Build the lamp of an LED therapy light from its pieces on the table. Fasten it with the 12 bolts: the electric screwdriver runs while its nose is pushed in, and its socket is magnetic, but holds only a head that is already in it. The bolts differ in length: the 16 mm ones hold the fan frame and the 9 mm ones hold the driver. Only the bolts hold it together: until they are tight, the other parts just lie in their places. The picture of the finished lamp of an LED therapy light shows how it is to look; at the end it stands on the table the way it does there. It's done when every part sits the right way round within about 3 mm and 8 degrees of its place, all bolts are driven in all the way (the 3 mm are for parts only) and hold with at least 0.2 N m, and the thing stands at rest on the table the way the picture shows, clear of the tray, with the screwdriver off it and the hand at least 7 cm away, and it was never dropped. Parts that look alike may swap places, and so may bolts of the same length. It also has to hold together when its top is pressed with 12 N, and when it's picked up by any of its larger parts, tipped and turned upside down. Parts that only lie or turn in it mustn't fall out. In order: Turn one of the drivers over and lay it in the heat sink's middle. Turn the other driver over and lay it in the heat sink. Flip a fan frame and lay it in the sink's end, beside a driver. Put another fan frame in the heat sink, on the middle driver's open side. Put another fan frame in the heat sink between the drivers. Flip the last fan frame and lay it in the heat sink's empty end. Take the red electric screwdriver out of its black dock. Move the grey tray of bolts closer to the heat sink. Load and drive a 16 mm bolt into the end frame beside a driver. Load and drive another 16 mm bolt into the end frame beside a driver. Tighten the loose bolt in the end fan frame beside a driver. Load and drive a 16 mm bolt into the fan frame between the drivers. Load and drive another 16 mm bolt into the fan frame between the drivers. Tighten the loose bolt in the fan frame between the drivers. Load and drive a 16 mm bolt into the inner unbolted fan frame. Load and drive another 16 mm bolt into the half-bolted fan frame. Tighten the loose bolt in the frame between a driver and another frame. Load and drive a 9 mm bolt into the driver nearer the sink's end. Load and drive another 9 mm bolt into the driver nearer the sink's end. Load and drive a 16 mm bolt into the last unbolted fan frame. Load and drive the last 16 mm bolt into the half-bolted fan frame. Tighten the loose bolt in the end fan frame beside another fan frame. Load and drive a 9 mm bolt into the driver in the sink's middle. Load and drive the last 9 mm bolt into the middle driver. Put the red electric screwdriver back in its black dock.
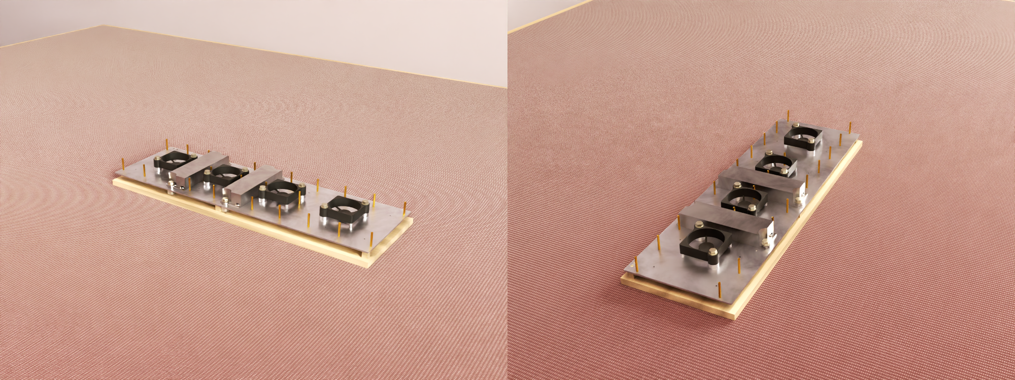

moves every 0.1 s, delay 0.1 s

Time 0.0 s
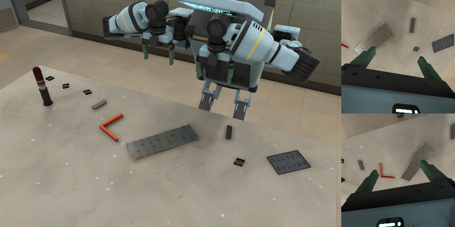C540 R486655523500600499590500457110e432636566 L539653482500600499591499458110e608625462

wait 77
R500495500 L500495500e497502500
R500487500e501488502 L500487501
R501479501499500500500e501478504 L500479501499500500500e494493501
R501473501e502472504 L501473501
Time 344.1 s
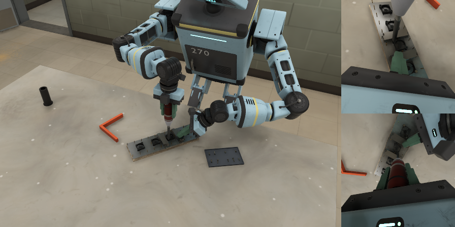C540 R496690473499600499591501459037e449645534 L506722477426567505507501600000e624683481

hold
hold
hold
R499504500
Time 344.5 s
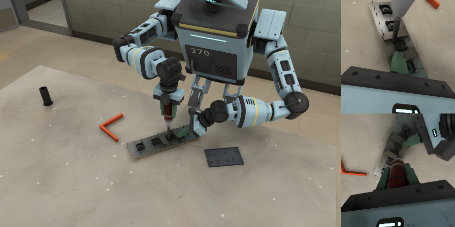C540 R496690473499600499591501459037e449645534 L506722477426567505507501600000e624683481

hold
hold
R500504500
hold
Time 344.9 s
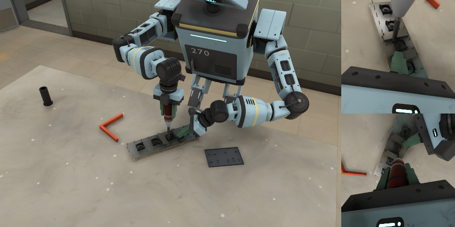C540 R496690473499600498591500459037e449645534 L506722477426567505507501600000e624683481

hold
hold
hold
R500504500
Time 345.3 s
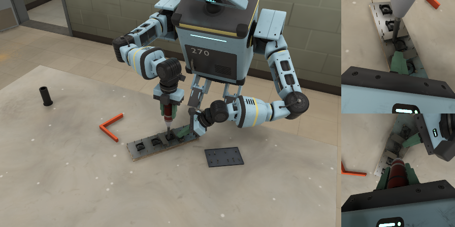C540 R496690473499600498591501459037e449645534 L506722477426567505507501600000e624683481

hold
hold
R500504500
hold
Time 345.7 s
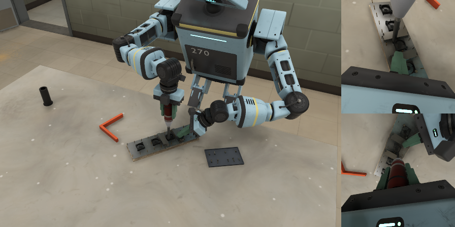C540 R496690473499600498591501459037e449645534 L506722477426567505507501600000e624683481

hold
hold
R499504500
hold
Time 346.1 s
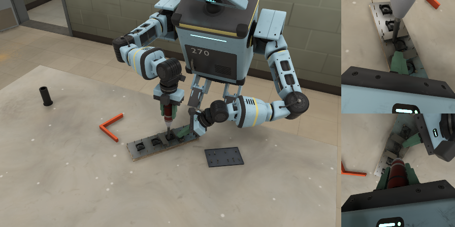C540 R496691473499600498591501459037e449645534 L506722477426567505507501600000e624683481

hold
hold
hold
hold
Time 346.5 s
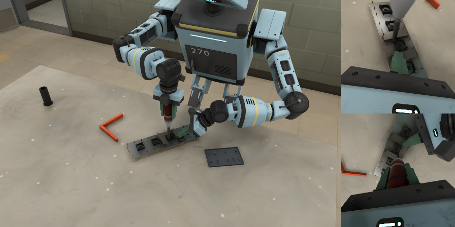C540 R496691473499600498591500459037e449645534 L506722477426567505507501600000e624683481

hold
hold
R500502500
R500500501
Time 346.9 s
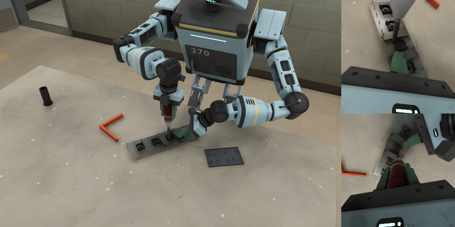C540 R496691473499600498591500459037e449645534 L506722477426567505507501600000e624683481

R500499501
R500497500
R500496500
R500493500
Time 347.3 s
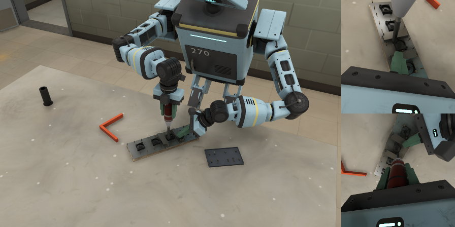C540 R496690473499600498591501459037e449645534 L506722477426567505507501600000e624683481

R500491500 L500504501
R500491500
R500493500
R500492500
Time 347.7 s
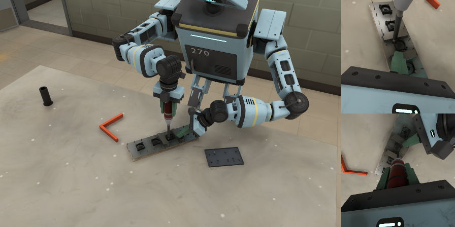C540 R496687474499600499591501459037e449643534 L506722477426567505507501600000e624683481

R500494500 L501505500
hold
hold
hold
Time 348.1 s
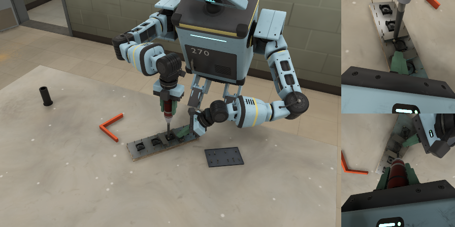C540 R496685474499600499591501459037e449643533 L506722477426567505507501600000e624683481

hold
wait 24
L502500501
L504490500500500498500
L508484496496504497514
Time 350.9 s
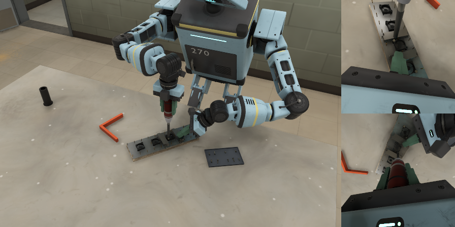C540 R496686474499600499591501459037e449643533 L507721477426568505507500600000e625683480

R500498500 L516487489488511492509
R500495500 L523496483482518487500
R500490501 L526499479479523485500
R503486505499500498500 L527501477479526484500
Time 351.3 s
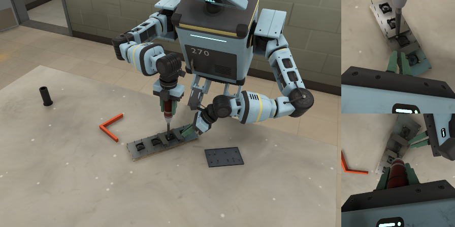C540 R496684474499600499591501459037e449642533 L514717472437578504527518595008e626673476

R512486514498502494500 L528501477481527484500
R520488522496504489500 L528501478483528484500
R526490527495505486500 L528501477484530483500
R528490530495505485500 L528501477486531483500
